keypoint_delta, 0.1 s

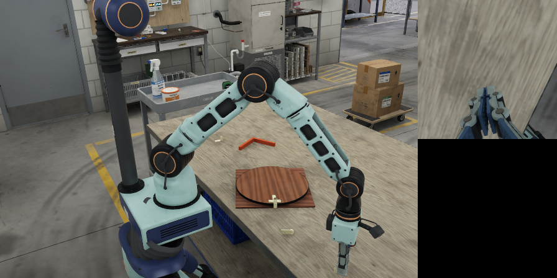R 332 826 878, 1 100 0, -48 0 -88, 0. Base. Camera 1635, -3 41 91, 100 6 0

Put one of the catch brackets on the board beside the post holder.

R491496537496500498505500504
